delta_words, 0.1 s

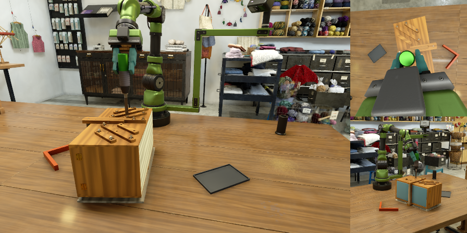R -153 73 644, -1 82 -57, -100 1 2, 35. Camera 400, 0 33 95, 100 -1 0

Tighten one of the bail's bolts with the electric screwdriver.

R right 8 up 20 near 6 close 10
